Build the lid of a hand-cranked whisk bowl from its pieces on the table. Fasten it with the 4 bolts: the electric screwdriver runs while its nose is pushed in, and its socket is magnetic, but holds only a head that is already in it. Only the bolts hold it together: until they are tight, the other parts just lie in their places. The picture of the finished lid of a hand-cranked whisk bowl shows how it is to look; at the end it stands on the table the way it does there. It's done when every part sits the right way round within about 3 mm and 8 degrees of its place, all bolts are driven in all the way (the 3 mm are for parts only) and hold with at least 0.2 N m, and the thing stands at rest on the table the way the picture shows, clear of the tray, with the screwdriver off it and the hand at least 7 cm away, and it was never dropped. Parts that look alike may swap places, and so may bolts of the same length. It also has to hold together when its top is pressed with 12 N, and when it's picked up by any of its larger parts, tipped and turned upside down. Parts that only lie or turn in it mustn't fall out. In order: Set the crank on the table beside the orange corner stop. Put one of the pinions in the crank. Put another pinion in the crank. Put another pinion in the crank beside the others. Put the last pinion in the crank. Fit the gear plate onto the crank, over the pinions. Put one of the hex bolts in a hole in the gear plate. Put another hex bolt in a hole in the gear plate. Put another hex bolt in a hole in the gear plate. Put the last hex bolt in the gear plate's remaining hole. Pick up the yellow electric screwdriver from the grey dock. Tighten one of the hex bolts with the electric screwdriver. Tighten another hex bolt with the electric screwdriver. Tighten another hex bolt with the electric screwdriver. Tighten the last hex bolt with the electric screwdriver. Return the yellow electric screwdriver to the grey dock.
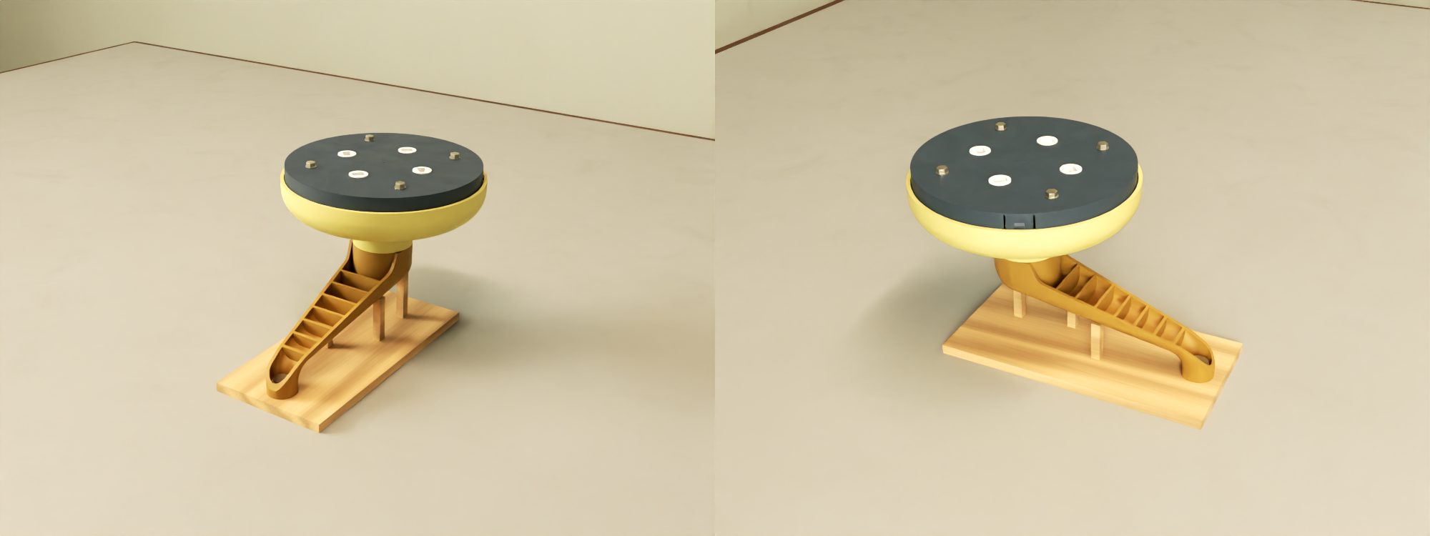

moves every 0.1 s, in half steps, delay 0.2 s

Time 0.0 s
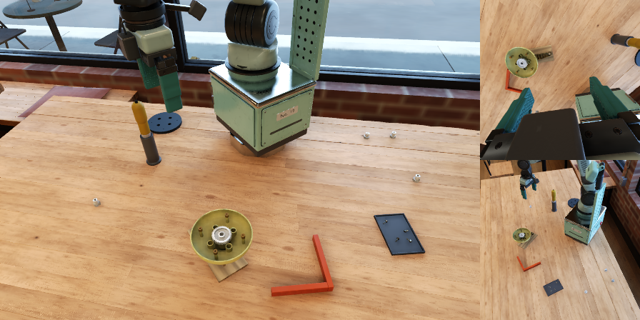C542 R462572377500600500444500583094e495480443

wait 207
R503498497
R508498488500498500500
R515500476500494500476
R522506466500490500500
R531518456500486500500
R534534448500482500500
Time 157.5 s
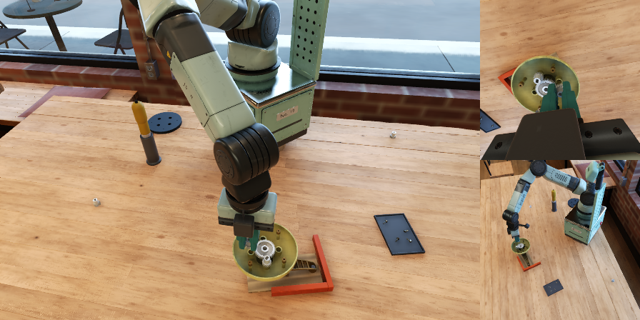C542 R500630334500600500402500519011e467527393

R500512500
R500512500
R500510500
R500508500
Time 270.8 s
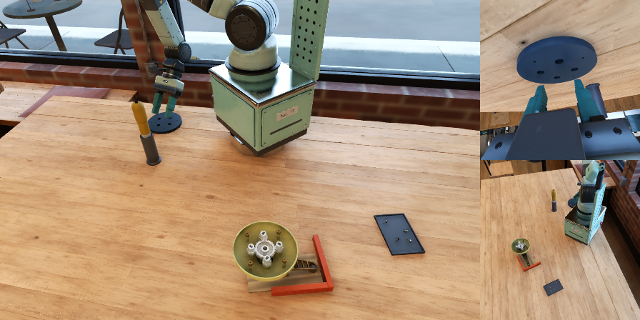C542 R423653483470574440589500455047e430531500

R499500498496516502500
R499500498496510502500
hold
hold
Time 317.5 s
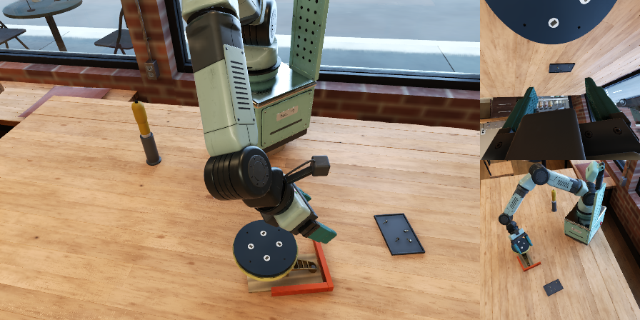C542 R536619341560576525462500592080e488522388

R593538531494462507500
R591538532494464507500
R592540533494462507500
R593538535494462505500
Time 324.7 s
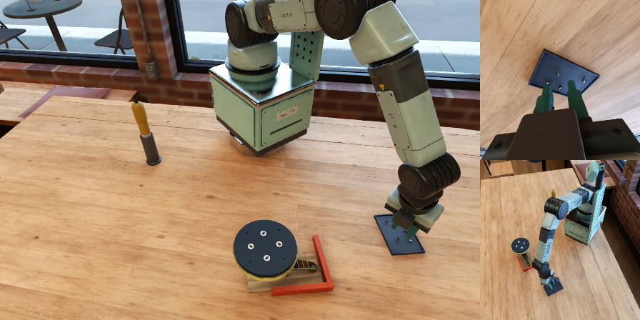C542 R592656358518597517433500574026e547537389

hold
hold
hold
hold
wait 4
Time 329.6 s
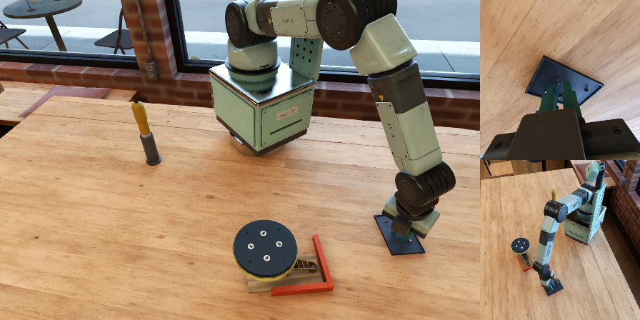C542 R592661359517597517431500572014e548541388

R500502500
R500504500
hold
R500502500
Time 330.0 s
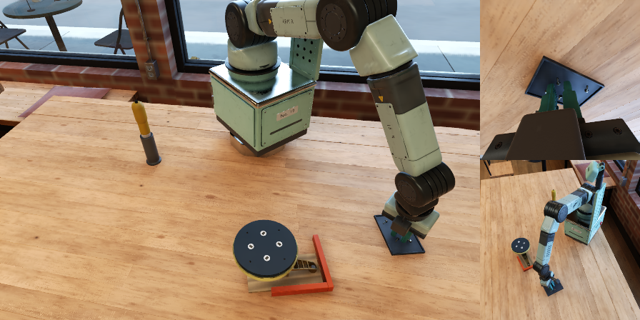C542 R592661359517597517431500572014e548541388

R500502500
hold
R500502500
R500504500
hold
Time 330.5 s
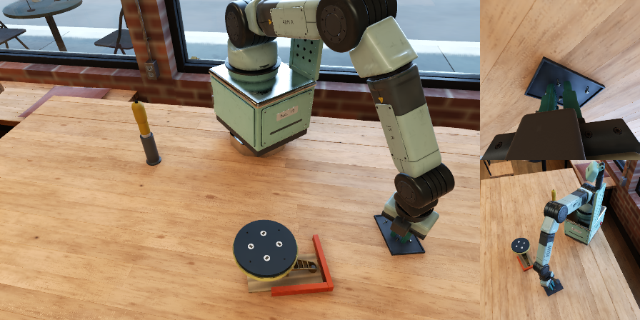C542 R592662359517597517431500572014e548542388

R500500500
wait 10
R500500500500500500493
hold
hold
hold
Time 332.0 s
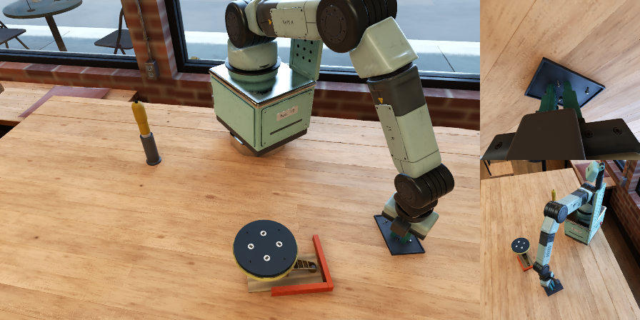C542 R592662359517597517431500572011e548542388

hold
R500500500500500500497
hold
hold
hold
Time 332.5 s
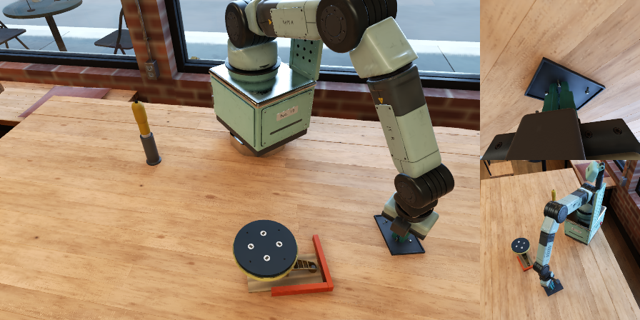C542 R592662359517597517431500572006e548542388

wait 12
R500496500
R499488498
R495480498502502499500
R489474494505504496500
R477466488507506492500
R467462480510508489500
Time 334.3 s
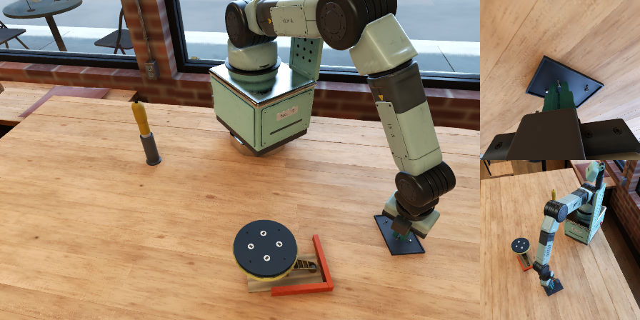C542 R592660358518597517431500572006e547540388

R452460471514514483500
R443460466517516479500
R433460462520518476500
R430458461519520474500
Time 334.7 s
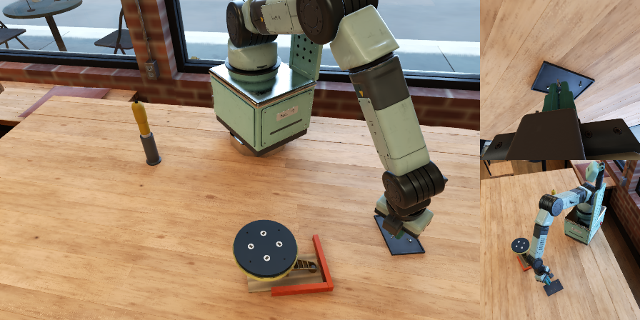C542 R585652355527594522436500577006e536536384

R428458462518520472500
R429456464518520472500
R428454467517520470500
R431452468516520471500
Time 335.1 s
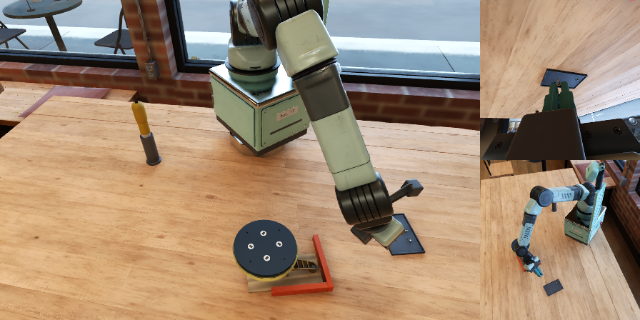C542 R573645348544585528445500584006e514536379

R429452468516518471500
R428452471513518470500
R426452472512520468500
R424452473512520468500
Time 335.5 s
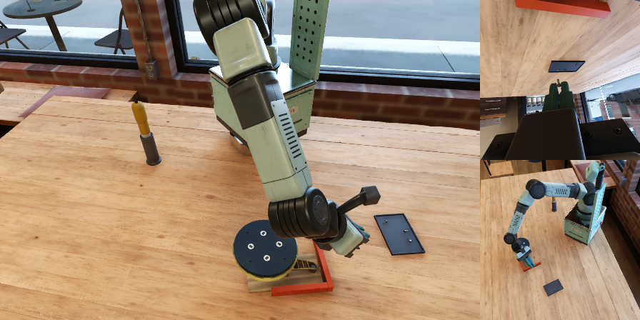C542 R556634340567569530459500591006e494539379

R422456473510520469500
R421462476509520467500
R420472479508520468500
R417482480507520466500
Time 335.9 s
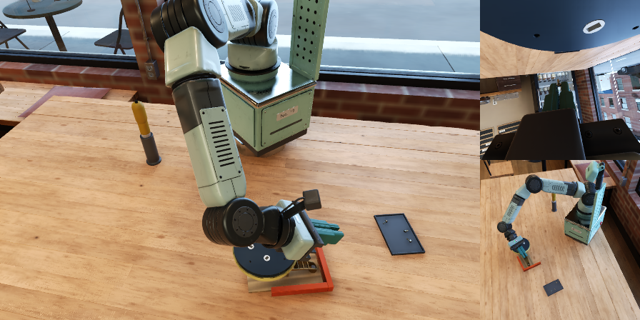C542 R540624335584550523473500596006e477542382

R413492482505520467500
R411500483505520467500
R413504482503518468500
R421510485502516471500
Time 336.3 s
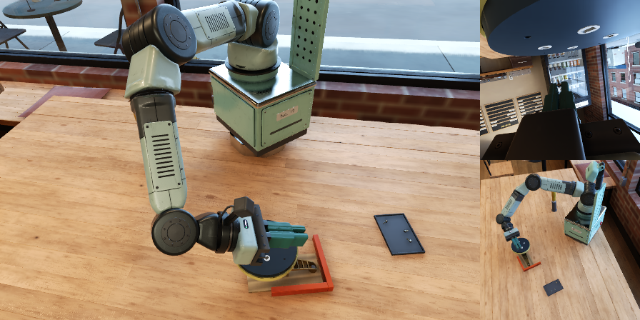C542 R523619330595528512487501599006e462551386

R433516488502514475500
R448520491500512480500
R466522493501508487500
R480520496501506493500
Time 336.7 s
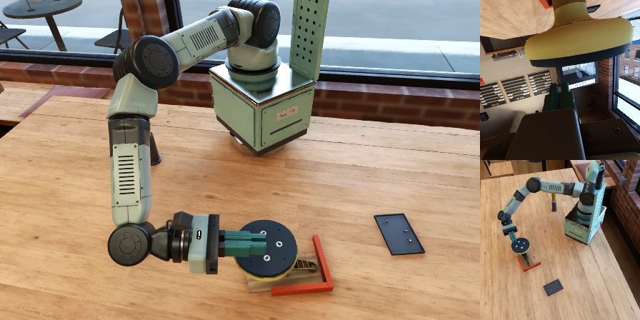C542 R506621327600508501499500600006e452566390

R493516499
R498512501
hold
hold
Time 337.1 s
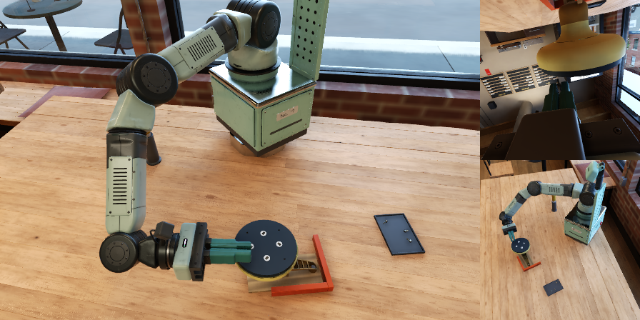C542 R501625326600501496504500600006e450573392

hold
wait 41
R500502500
hold
R500504500
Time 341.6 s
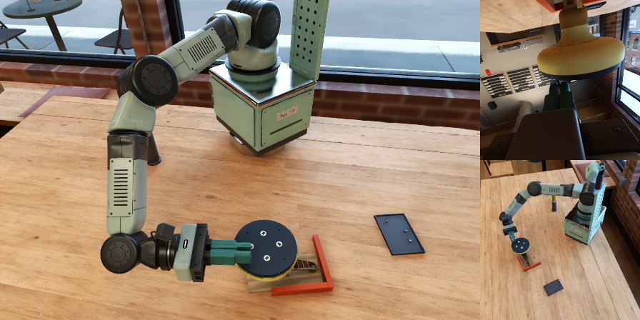C542 R501626327600501496504500600006e451574392

hold
R500502500501500502500
R500502500
hold
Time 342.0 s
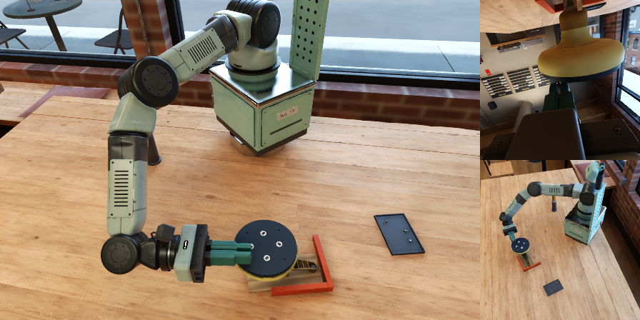C542 R501627327600501496504500600006e451574392

R502504499
R502502499502500499500
R502502499
R500502500
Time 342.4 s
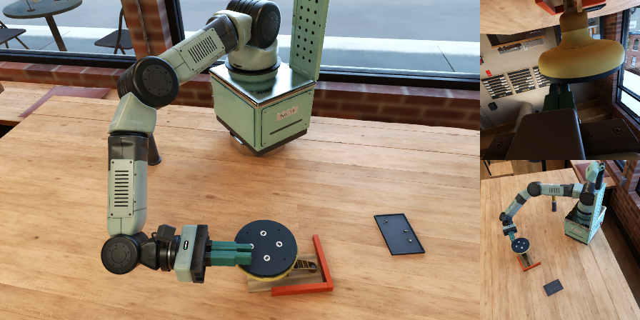C542 R502627326600502496504500600006e451574392

R500504500501500502500
hold
R500502500
hold
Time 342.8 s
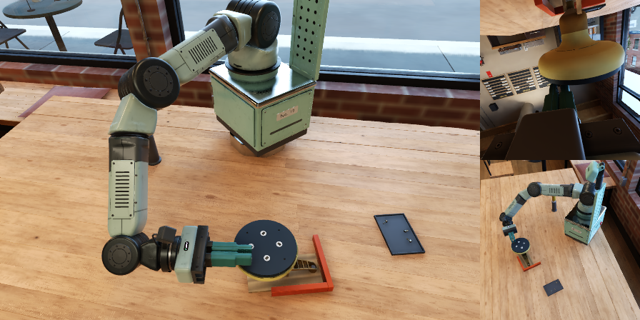C542 R502628326600502496504499600006e451575391

R500502500
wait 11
R500502500
hold
R500504500
hold
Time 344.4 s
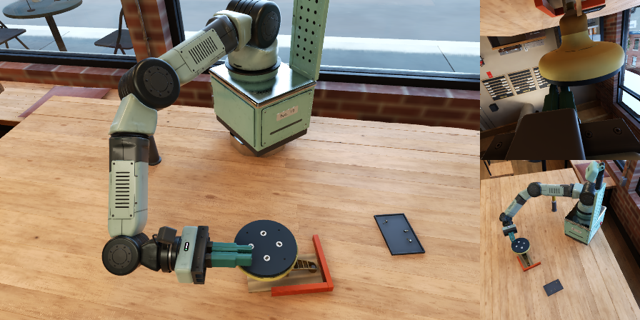C542 R502628326600503496504498600006e451575391

hold
R500502500
hold
R500504500
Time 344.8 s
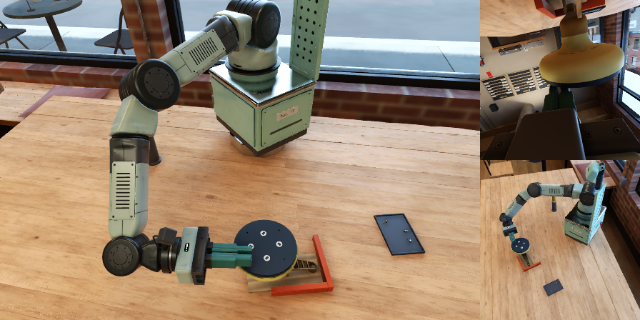C542 R502629326600503496504498600006e451575391

hold
hold
hold
hold
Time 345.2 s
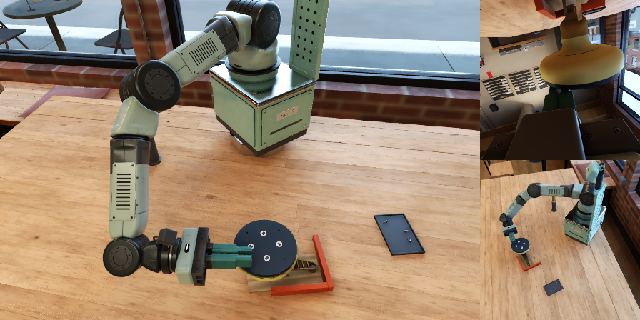C542 R502629326600503496504498600006e452576391

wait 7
R500500500500500500507
hold
hold
hold
hold
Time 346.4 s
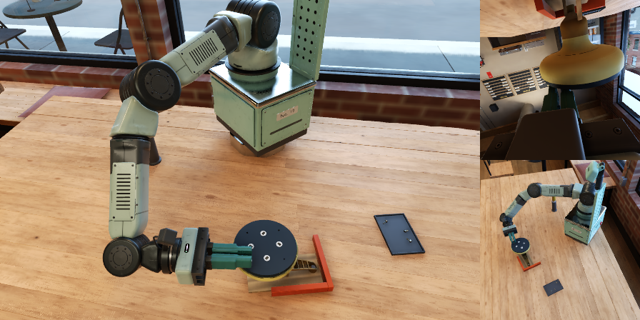C542 R502629326600503496504498600013e452576391

hold
hold
hold
hold
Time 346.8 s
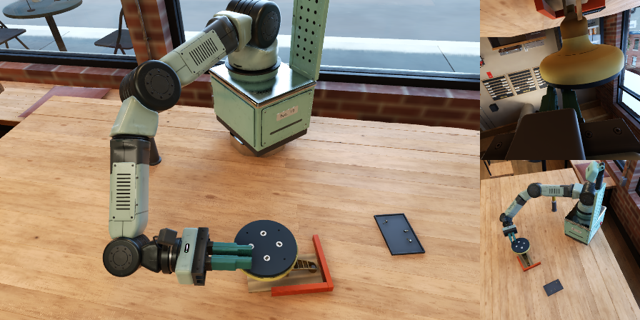C542 R502629326600503496504498600013e452576391

hold
hold
hold
hold
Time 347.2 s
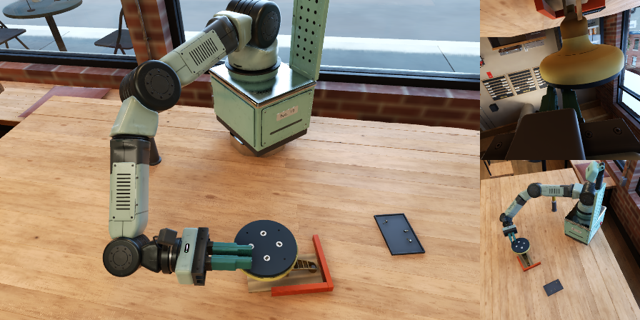C542 R502629326600503496504498600013e452576391

hold
hold
hold
hold
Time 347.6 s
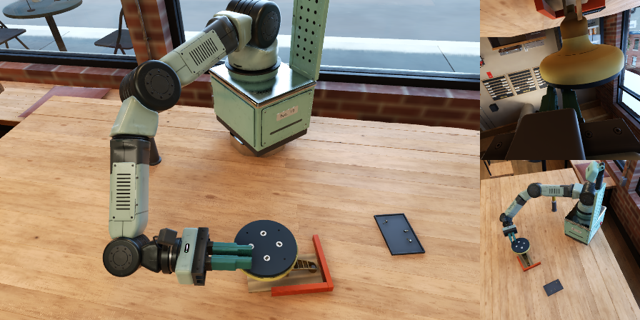C542 R502629326600503496504498600013e452576391

hold
hold
hold
hold
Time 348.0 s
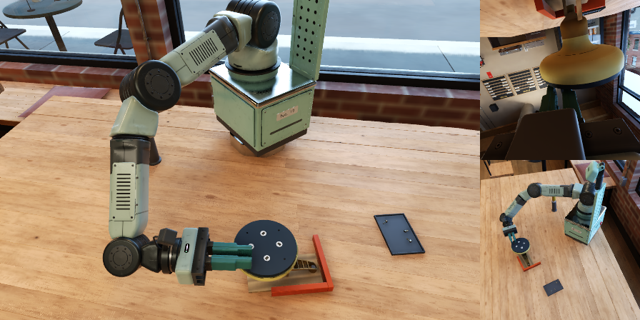C542 R502629326600503496504498600013e452576391

hold
hold
hold
hold
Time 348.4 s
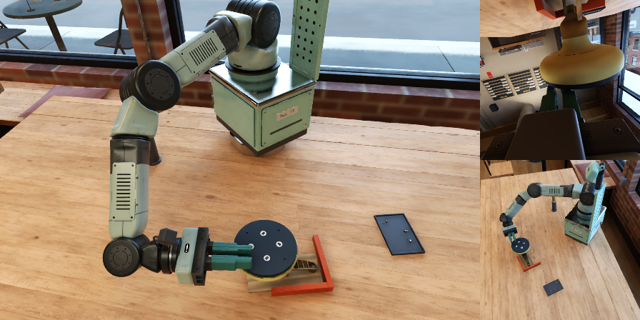C542 R502629326600503496504498600013e452576391

hold
hold
hold
hold
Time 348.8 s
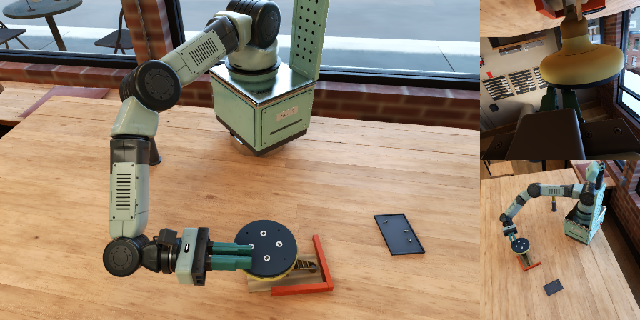C542 R502629326600503496504498600013e452576391

hold
hold
hold
hold
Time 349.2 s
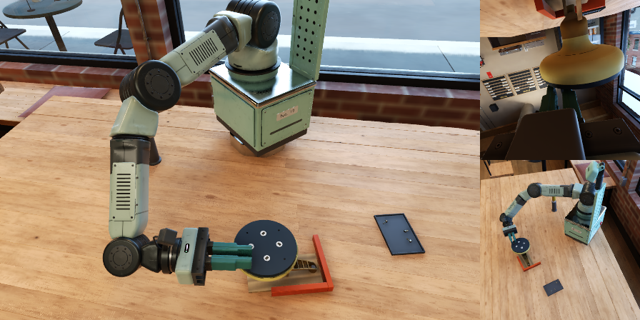C542 R502629326600503496504498600013e452576391

hold
hold
hold
hold
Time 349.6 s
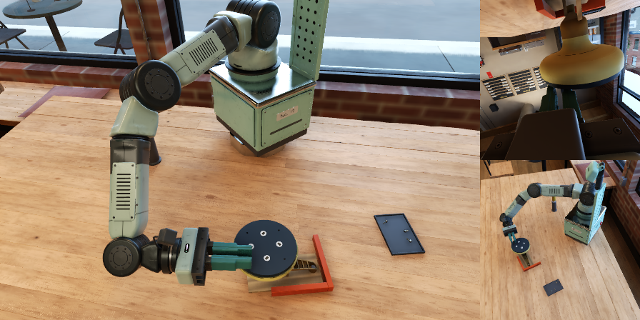C542 R502629326600503496504498600013e452576391

hold
hold
hold
hold
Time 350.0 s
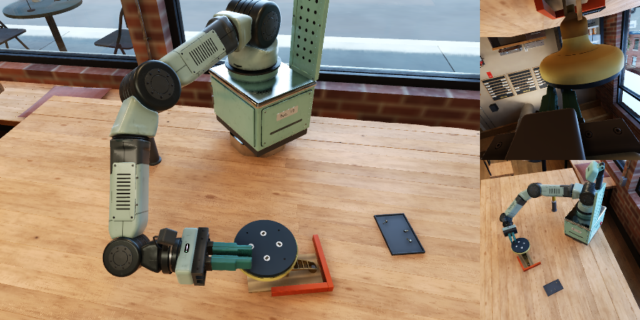C542 R502629326600503496504498600013e452576391

hold
R498494501
R496488502
R501480502499498503500
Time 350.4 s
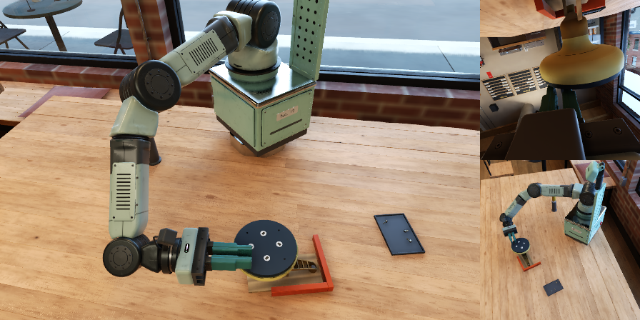C542 R502629326600503496504498600013e452576391

R513474505499496507513
R529466511499492513500
R549462517500490520500
R572464523501486526500
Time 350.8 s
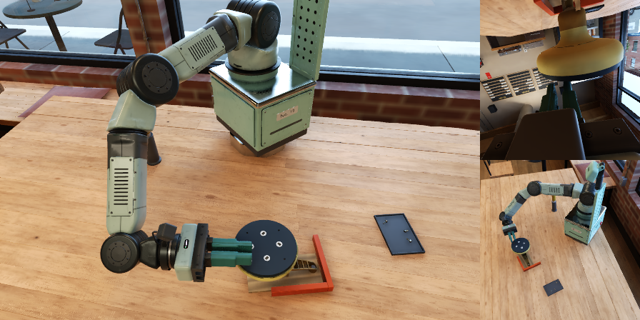C542 R502626327600505498502499600013e451571391

R585474528498484529500
R595486532497482532500
R599500535496482535500
R601514536496482535500
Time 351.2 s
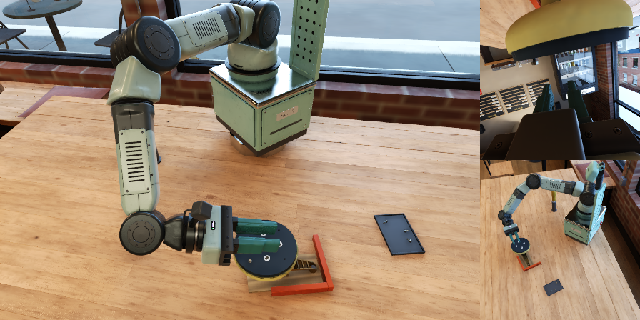C542 R516619331597521506494499600026e456553389

R599526539495482533500
R598534544493482534500
R597538546491482533500
R594538548491482533500
